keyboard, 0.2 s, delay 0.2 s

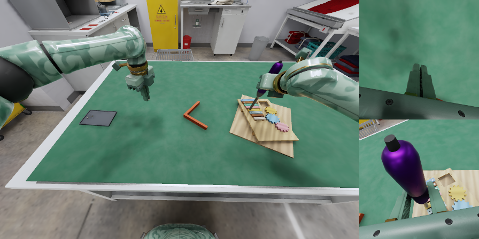R 346 284 418, 19 62 76, 97 0 -25, 31. L -145 336 412, 0 100 1, 41 -1 91, 2. Base. Head 0 50. Camera 455, 0 76 65, 100 0 0

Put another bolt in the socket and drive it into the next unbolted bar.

R> x30 L> x2
